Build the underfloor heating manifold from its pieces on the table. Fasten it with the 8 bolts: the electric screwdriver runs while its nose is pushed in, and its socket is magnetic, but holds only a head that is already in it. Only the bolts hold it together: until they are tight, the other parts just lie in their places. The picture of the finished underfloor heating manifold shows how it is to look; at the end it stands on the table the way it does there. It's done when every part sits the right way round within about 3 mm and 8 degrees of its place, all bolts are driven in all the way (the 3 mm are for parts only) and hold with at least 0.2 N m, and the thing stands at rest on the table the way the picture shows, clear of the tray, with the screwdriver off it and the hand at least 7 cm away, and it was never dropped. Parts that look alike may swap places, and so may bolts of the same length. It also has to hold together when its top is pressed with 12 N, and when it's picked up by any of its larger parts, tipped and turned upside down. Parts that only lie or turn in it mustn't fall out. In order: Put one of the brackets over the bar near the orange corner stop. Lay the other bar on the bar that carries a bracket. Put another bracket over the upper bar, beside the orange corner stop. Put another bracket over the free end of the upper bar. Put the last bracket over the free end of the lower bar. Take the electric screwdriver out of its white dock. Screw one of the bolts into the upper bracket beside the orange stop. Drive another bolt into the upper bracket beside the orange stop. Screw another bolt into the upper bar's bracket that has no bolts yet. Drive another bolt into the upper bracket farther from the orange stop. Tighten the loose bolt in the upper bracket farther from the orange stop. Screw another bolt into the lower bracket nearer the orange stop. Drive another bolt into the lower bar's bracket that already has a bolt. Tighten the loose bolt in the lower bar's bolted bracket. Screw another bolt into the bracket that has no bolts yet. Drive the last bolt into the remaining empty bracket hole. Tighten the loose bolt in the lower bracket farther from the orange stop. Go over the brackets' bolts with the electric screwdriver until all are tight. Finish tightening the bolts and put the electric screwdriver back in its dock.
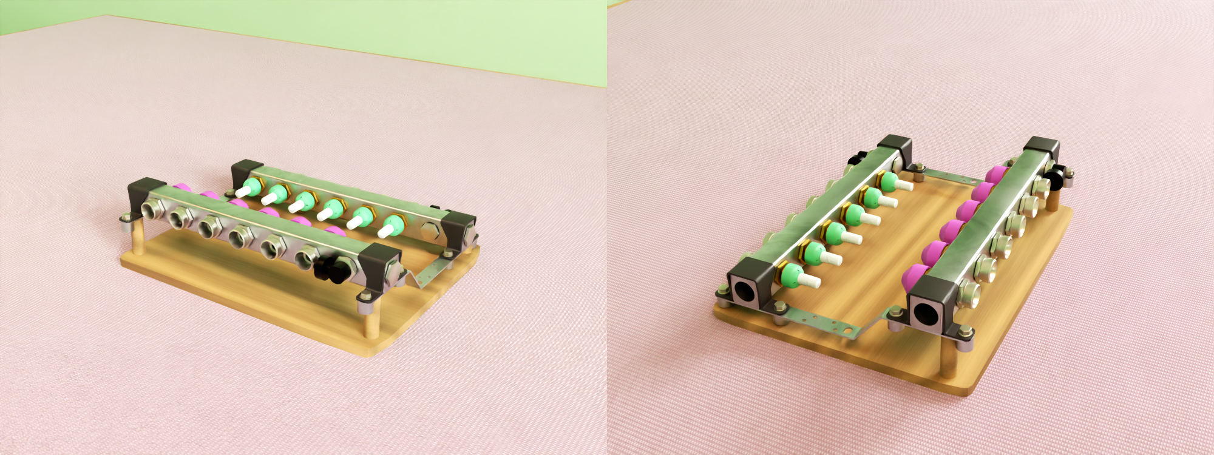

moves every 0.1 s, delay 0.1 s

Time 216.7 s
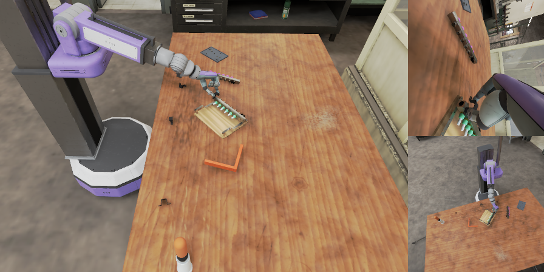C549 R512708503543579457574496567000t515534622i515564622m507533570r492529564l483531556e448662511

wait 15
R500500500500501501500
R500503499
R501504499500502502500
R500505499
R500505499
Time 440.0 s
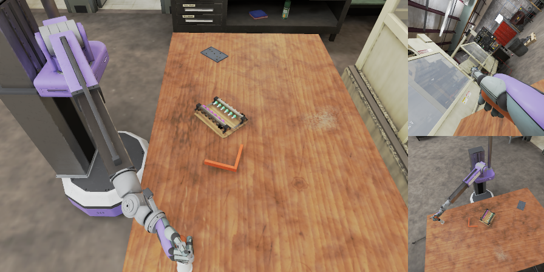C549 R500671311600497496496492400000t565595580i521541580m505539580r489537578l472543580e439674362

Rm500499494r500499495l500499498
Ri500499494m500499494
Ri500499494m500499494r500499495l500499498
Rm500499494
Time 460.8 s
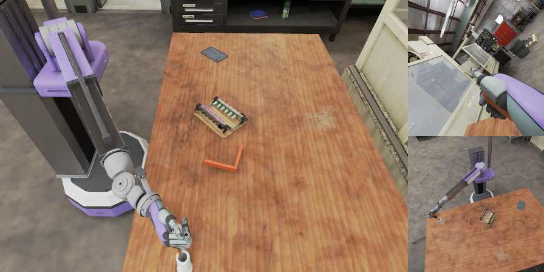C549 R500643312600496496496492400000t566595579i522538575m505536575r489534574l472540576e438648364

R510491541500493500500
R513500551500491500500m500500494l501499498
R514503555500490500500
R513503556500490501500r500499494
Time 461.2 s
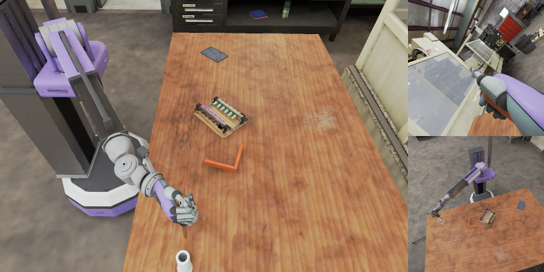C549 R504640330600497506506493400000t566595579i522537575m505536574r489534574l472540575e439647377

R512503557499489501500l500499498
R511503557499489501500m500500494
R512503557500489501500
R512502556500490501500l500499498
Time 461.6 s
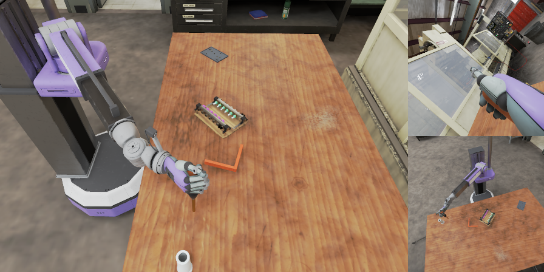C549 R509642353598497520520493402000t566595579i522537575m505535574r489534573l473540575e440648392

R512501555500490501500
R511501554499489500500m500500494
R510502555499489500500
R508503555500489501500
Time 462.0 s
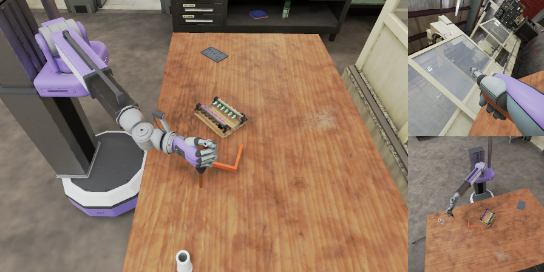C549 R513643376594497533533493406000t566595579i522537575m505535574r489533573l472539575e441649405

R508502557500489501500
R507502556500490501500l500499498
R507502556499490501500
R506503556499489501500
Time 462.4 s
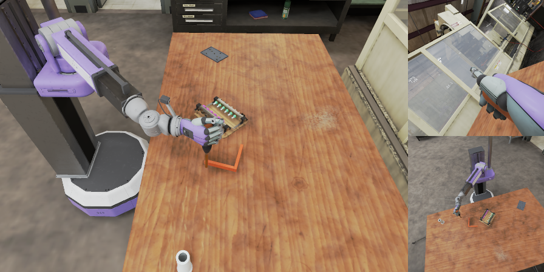C549 R516645399589497546545494411000t566595579i522537575m505535574r489533573l472539575e442650420

R506503554500489501500
R506503555500489501500
R505504556500490500500
R504505555499490500500
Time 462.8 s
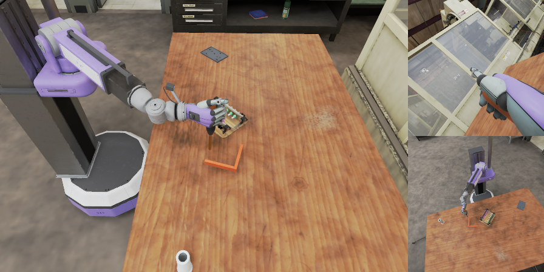C549 R519646422581498558558494419000t566595579i522537575m505535574r489533573l472539575e443651433

R505506555499489501500
R505505555499489501500
R505504556500489501500
R504503556500490501500
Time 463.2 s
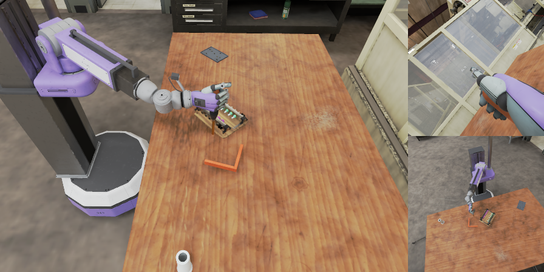C549 R521649448571498570570494429000t566595579i522537575m505535574r489533573l472539575e445653446

R504503556499490501500
R503503556499489500500
R502503555499489500500
R501504555500490501500
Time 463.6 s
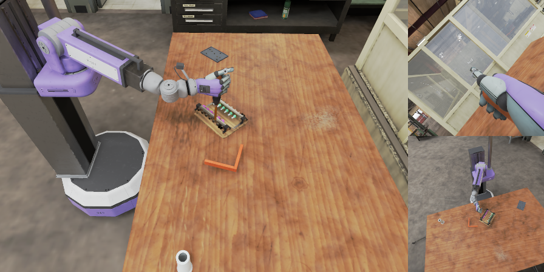C549 R522651469562498579578494438000t566595579i522537575m505535574r489533573l472539575e447654459

R500504555500490501500
R499504555499489500500i500499494
R499503556499489500500
R499504556499489501500
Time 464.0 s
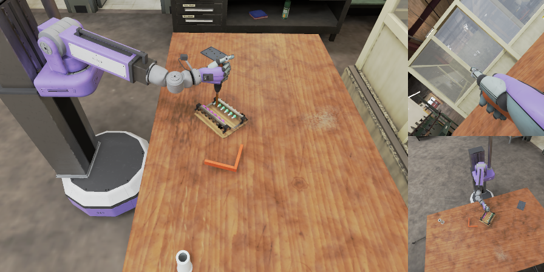C549 R521653492550497587586494450000t566595579i522537575m505535574r489533573l472539575e450656472

R499504557499489501500m500500494
R499504556499490501500l500499498
R499503556500490500500
R499502555500489500500
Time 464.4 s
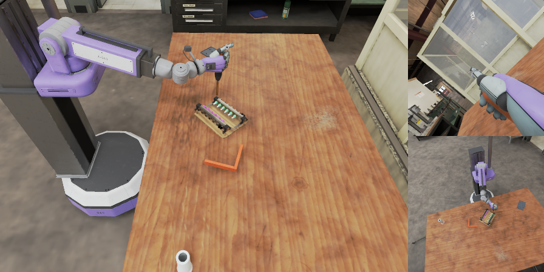C549 R521655516537498593593495463000t566595579i521536575m505535574r489533573l472539575e453657486

R499501554499489500500
R498501554499489501500
R498501556499489501500
R498502557499489500500
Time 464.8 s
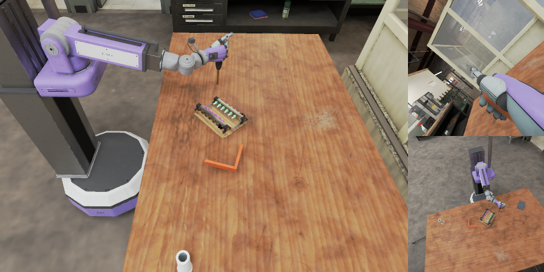C549 R519656539522498597597496478000t566595579i521536575m505535574r489533573l472539575e457658500

R497504557499489500500
R497505556500489500500
R496504555500489501500
R496504554499489500500l500499497
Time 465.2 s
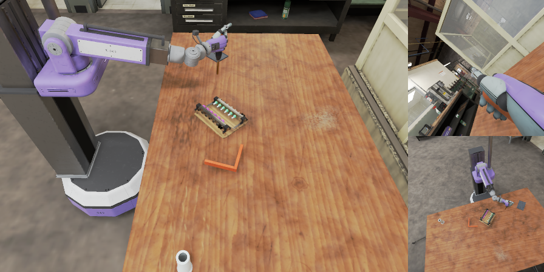C549 R518658563507497600600496493000t566595579i521536575m505535574r489533573l472539575e463660515

R497504555499489500500
R497504555499489500500
R495503555500489501500m500500494
R494503554500489500500
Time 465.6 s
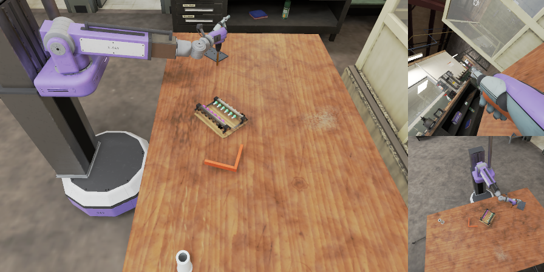C549 R515661589489497599599496511000t566595579i521536574m505535574r489533573l472539574e469662531

R494503552499490500500
R495506545499491500500
R496509534499493500500m500500493
R498511520499496500500
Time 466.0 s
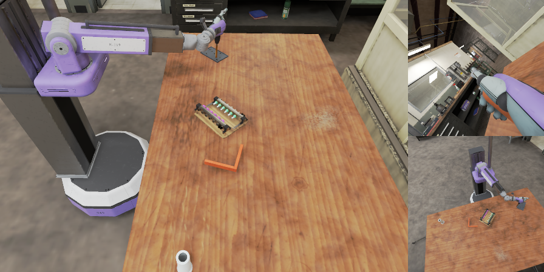C549 R513663607477497597597496523000t566595579i521536574m505535573r489533573l472539574e474665545

R499511508i500500494
R500507501r500500494
R500503499
hold
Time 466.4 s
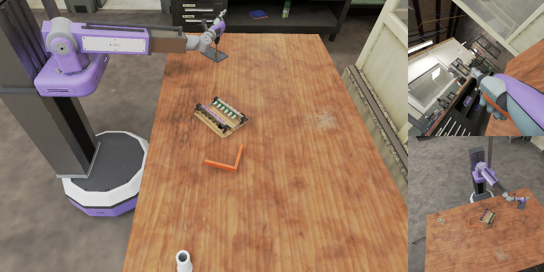C549 R512667611475497597597497525000t566595579i521536574m505534573r489533573l472539574e475668547

R499498499499500499500
hold
hold
hold
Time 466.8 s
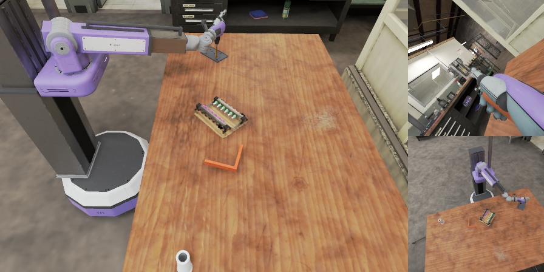C549 R512668611475498597597496525000t566595579i521536574m505534573r489533572l472539574e475668547

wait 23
R500499500
R501501501
R501503503
R501504504
R501504503
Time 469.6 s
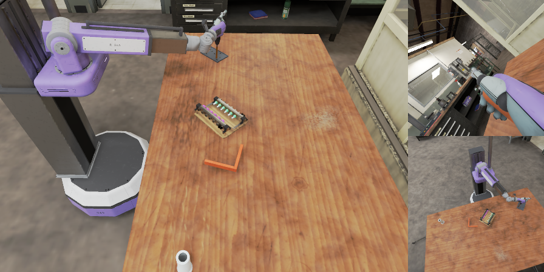C549 R513669612475498597597496525000t566595579i521536574m505534573r489533572l472539574e476669548

R500503501
hold
R499499499
hold
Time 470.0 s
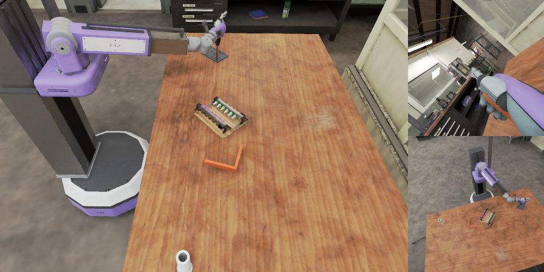C549 R514671612475498597597496525000t566595579i521536574m505534573r489533572l472539574e476671549

hold
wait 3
R500498499499502500500
R501499499499504500500
R503499499500508500500
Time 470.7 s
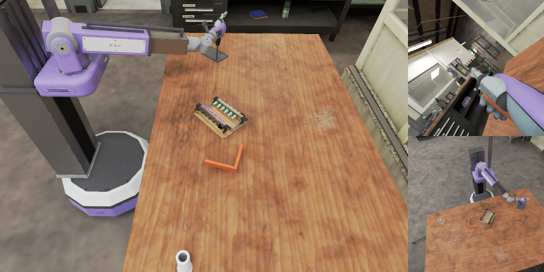C549 R514671612479498598598496521000t566595579i521536574m505534573r489533572l472539574e475670549

R504499499500512500500
R506499498500515500500
R507499497499516499500
R508499496499517500500
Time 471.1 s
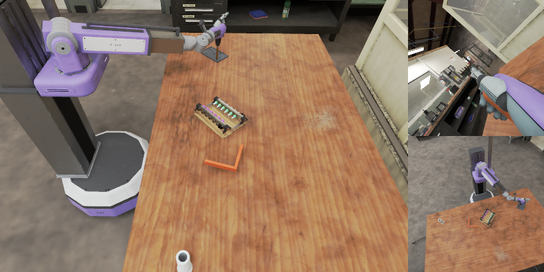C549 R518671612499498600600496501000t566595579i521536574m505534573r489533572l472538574e469670551

R507499496500516500500
R505499496500514500500
R503499496500510500500
R501499495500506500500
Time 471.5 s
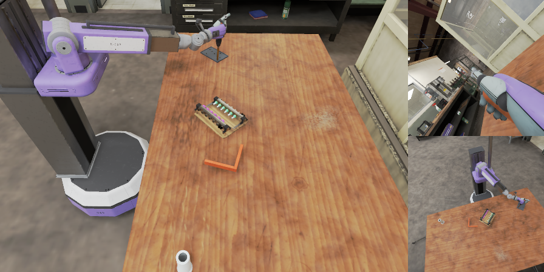C549 R521671611515498599599496485000t566595579i521536574m505534573r489533572l472538574e464670555

R500499494
R500499493
R500499494
R499499496
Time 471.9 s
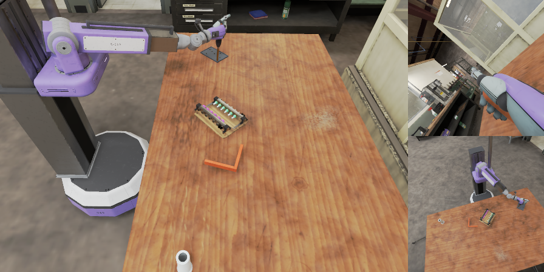C549 R521671609517498599598496483000t566595579i521536574m505534573r489533572l472538574e463670554

R499499498
hold
hold
hold
hold
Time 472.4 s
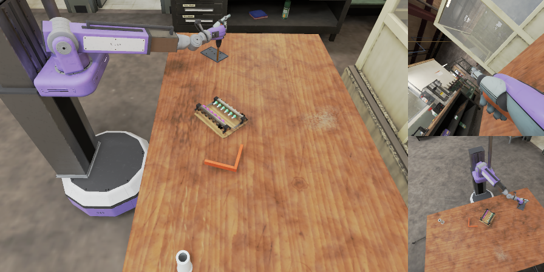C549 R521671608517498599598496483000t566595579i521536574m505534573r489533572l472538574e463670554

hold
R499498499
R499497500
R499494500499500500500
R499490500
R499492507495498501500
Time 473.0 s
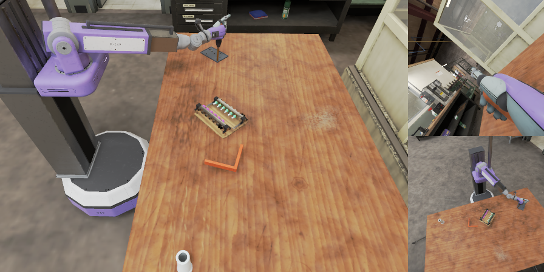C549 R521670609517498599598496483000t566595579i521536574m505534573r489533572l472538574e463669554

R500498515491497502500
R501503524486496503500
R500507529483495503500
R500510531481494503500
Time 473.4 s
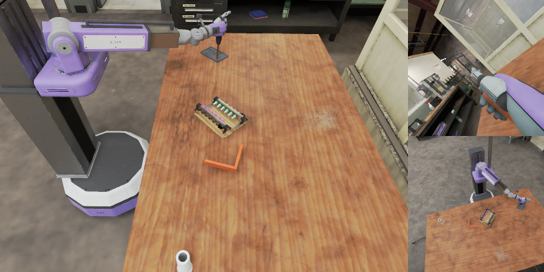C549 R521671616512512599599497488000t566595579i521536574m505534573r489533572l472538574e466663560

R500512529480494503500
R500514528480494503500
R498516528480494504500
R497519526480494504500
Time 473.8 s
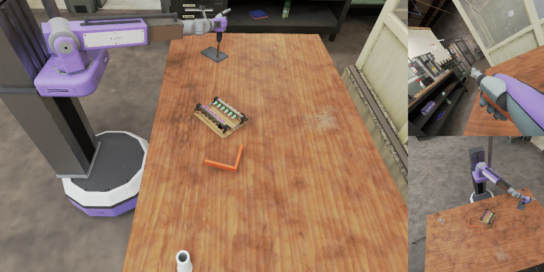C549 R521677629503537593600499497000t566595579i521536574m505534573r489533572l472538574e470658571

R495521524480494503500
R495522520480494503500
R494523519480494503500
R494523517480494503500
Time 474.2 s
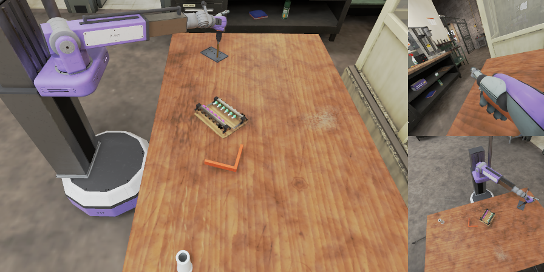C549 R519688638493560580600504505000t566595579i521536574m505534573r489533572l472538574e474656582

R493523516480494503500
R493522513481494503500
R493521511482495503500
R495516507486496502500i500499494
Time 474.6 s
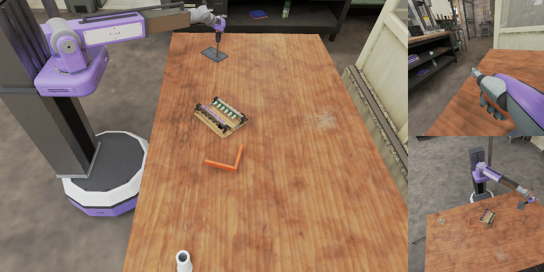C549 R517699644485578561599511511000t566595579i521536574m505534573r489533572l472538574e477656594

R497511504491498501500
R498505501
hold
R499498499499499500500
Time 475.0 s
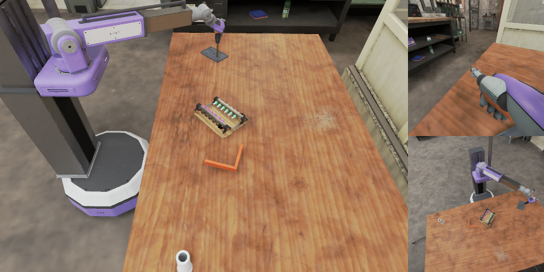C549 R516704646482583552598514512000t566595579i521536573m505534573r489533572l472538574e477657597

hold
hold
hold
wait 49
R499500499
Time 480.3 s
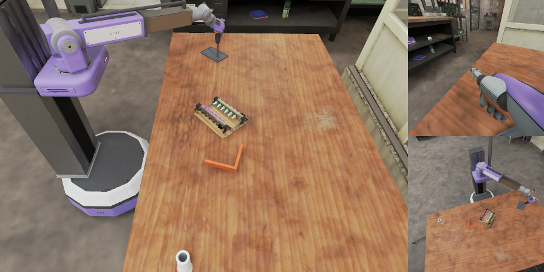C549 R515704646481583552598514513000t566595579i521536573m505534573r489533572l472538574e477657597

R498504500
R498507500
R498507500
R499505499
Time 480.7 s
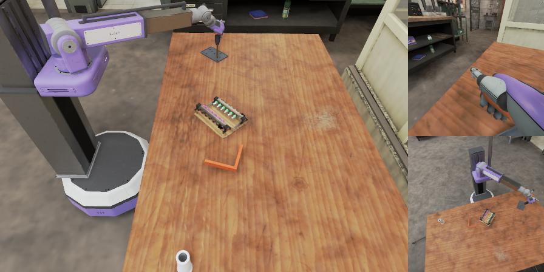C549 R515707646481583552598514513000t566595579i521536573m505534573r489533572l472538574e477660597

hold
hold
hold
hold
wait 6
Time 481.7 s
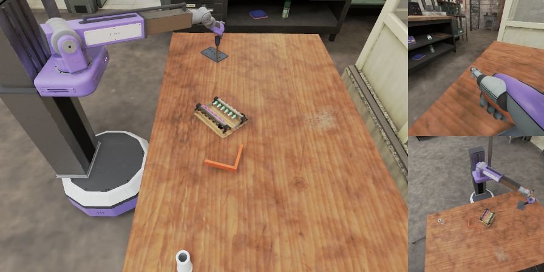C549 R515708646481583552598514513000t566595579i521536573m505534573r489533572l472538574e477661597

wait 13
R499499497
R499501496
R500501496
R500501497
R499500498
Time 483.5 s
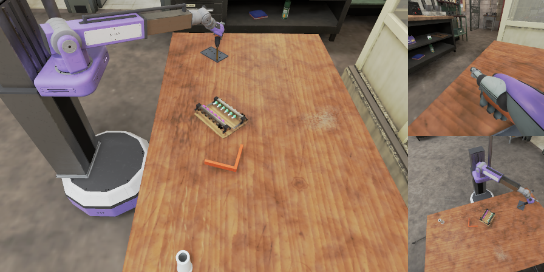C549 R515709645481583552598514513000t566595579i521536573m505534573r489533572l472538574e477662597

R499500499
R499500499
R499500499
hold
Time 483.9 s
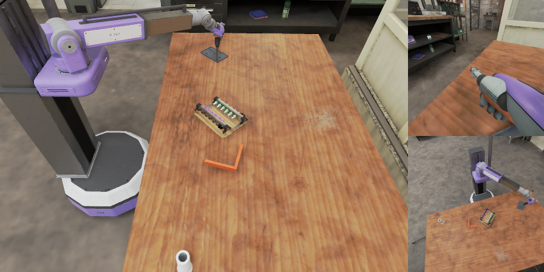C549 R515710645481583552598514513000t566595579i521536573m505534573r489533572l472538574e477662597

R499499498
hold
hold
R499497498r500500495
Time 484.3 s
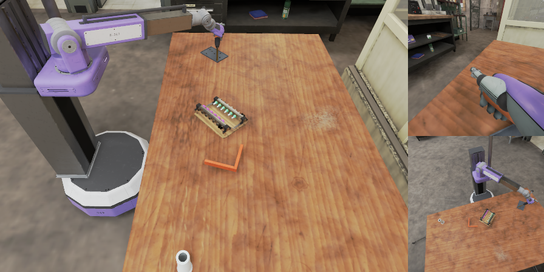C549 R515710645481584551598514513000t566595579i521536573m505534573r489533572l472538574e477662597

R499496498
R500496498
R500496498
R500496499
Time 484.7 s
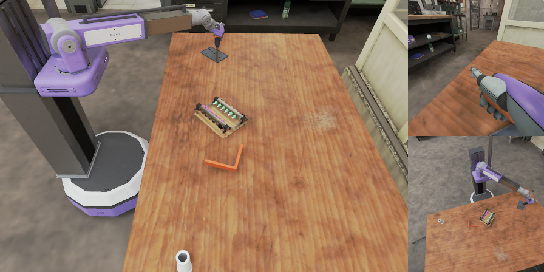C549 R515710645481584552598514513000t566595579i521536573m505534573r489533572l472538574e477662596

R499495501
R499494502500500501500
R498492502499499503500i500500494
R496492501499496506500
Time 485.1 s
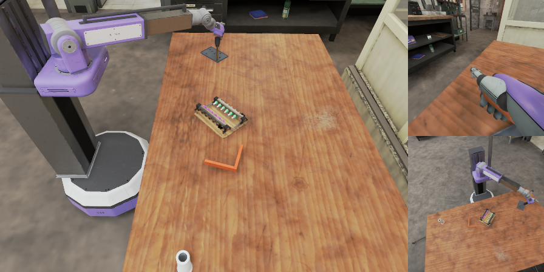C549 R515709645480583552598515513000t566595579i521536573m505534573r489533572l472538574e478660597

R494492500499494510500
R494494498500493513500
R495495498500493513500
R496495498500494510500
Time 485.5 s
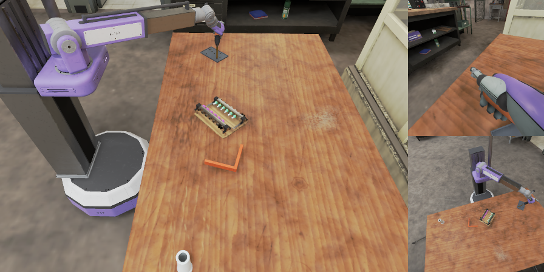C549 R512707645464579550593529521000t566595579i521536573m505534573r489533572l472538574e485658596

R497496499500496507500
R497497499
R499498499499499501500
R499497499
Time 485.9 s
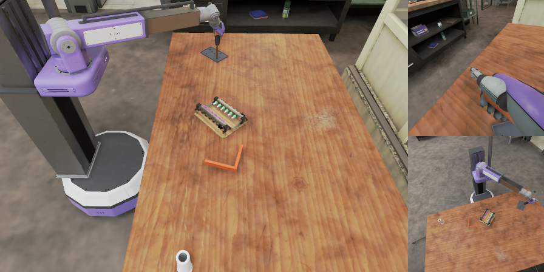C549 R511706645456575549590537525000t566595579i521536573m505534573r489533572l472538574e488657596

hold
hold
hold
hold
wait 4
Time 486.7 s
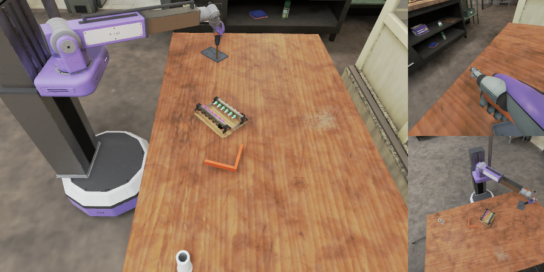C549 R511706645455575548589537525000t566595579i521536573m505534573r489533572l472538574e488657596

hold
hold
hold
hold
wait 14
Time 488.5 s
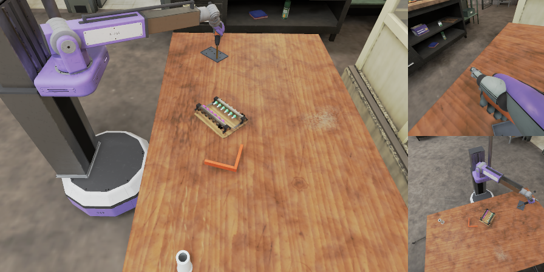C549 R511706645455575548589537526000t566595579i521536573m505534573r489533572l472538574e488657596

hold
hold
hold
hold
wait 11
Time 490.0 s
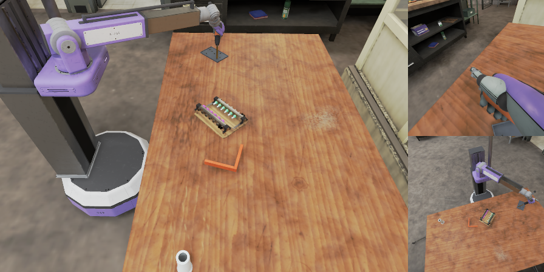C549 R511706645455575548589537525000t566595579i521536573m505534573r489533572l472538574e488657596

hold
hold
hold
hold
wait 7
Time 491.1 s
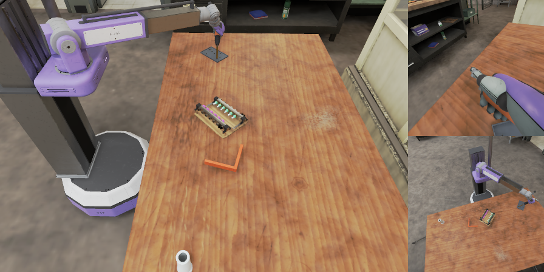C549 R511706645455575548589537525000t566595579i521536573m505534573r489533572l472538574e488657596

hold
hold
hold
hold
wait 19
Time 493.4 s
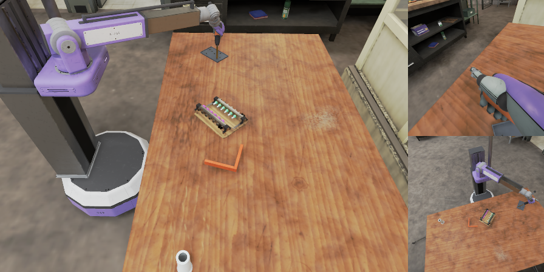C549 R511706645455575548589537525000t566595579i521536573m505534573r489533572l472538574e488657596

hold
hold
hold
hold
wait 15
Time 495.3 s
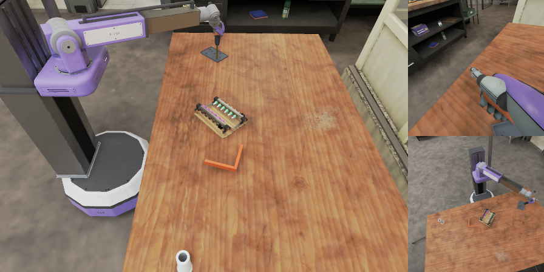C549 R511706645455575548589537525000t566595579i521536573m505534573r489533572l472538574e488657596

hold
hold
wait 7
R500496495
R501494490501500499500
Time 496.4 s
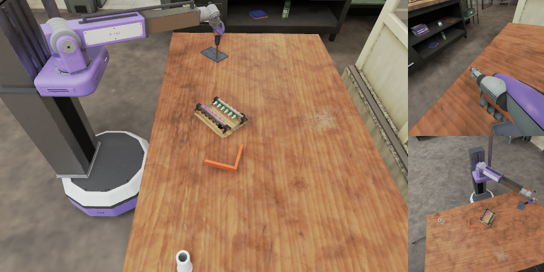C549 R511706645455575548589537526000t566595579i521536573m505534573r489533572l472538574e488657596

R503490481503501499500
R505486471504502498500
R508482460506502498500
R509479454508503498500
